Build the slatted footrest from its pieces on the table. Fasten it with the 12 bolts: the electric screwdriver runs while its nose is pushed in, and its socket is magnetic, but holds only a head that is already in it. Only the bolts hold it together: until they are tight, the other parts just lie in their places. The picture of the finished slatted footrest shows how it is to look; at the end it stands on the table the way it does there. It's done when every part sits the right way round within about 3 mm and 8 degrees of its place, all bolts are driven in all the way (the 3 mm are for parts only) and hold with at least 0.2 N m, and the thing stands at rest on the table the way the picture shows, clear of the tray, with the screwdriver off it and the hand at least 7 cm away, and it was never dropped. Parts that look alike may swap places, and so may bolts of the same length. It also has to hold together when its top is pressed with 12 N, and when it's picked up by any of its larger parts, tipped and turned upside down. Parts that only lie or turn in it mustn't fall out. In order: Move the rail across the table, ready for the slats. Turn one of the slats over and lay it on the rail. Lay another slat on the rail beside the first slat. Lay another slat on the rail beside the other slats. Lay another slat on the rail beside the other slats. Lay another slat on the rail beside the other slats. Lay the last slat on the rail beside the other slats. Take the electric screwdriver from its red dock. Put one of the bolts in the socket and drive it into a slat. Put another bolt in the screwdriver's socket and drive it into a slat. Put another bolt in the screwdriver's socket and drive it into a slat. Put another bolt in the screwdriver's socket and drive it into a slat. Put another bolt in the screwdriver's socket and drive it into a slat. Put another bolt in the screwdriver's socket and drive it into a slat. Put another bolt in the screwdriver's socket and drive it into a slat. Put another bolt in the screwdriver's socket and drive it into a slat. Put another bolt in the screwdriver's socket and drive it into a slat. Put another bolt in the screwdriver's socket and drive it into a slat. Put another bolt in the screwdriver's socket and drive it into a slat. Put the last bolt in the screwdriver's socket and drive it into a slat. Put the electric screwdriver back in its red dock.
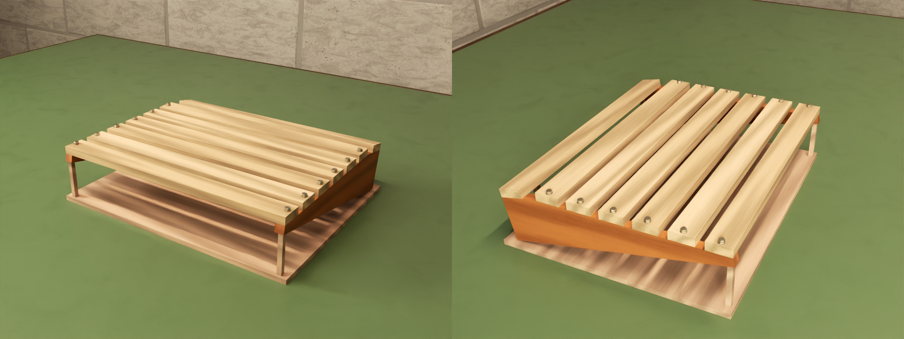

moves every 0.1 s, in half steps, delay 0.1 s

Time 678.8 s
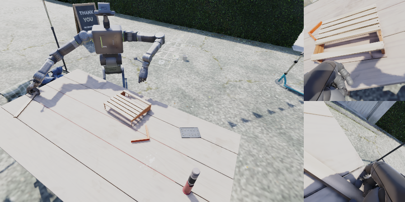C541 R242740533498600501400498501012t517528606i517566607m506544564r490542557l479541552e276677611 L482708560489597521522482596021t516479607i517428608m506456574r490460566l479461560e525635643

Rm500501499
Rm500501499r500501499
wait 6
Re540564504
hold
R500504508t500505498
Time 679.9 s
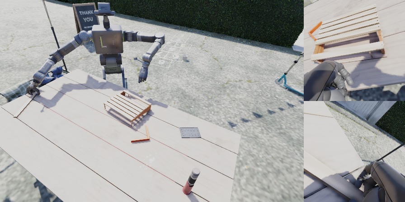C541 R243739532498600500400498500012t517528606i518566607m506545563r490543556l478542551e278679611 L482708560489597521522482596021t516479607i517428608m506456574r490460566l479461560e525635643

R499500512
R507498514500504500500
R513498524500506500500
R520496534500510500500
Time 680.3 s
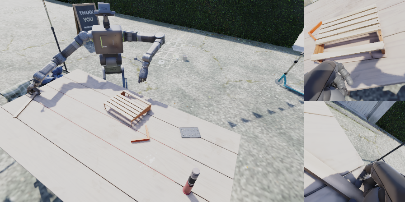C541 R243740534498600501400498502012t518528606i518566607m506545563r490543556l478542551e280685613 L482708560489597521522482596021t516479607i517428608m506456574r490460566l479461560e525635643

R528496546502512500500i501494498
R531496555500516500500
R536496561500516500500
R536496561500518500500
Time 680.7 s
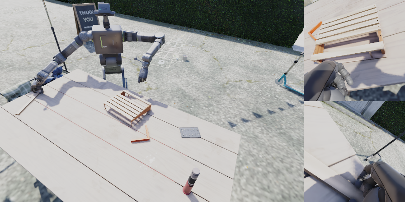C541 R249739543498600501401498511012t517528606i518566607m506545563r490543556l478542551e277687621 L482708560489597521522482596021t516479607i517428608m506456574r490460566l479461560e525635643

R534496554500516500500
R531496549502514499500
R525498539502512499500
R518498527500508500500
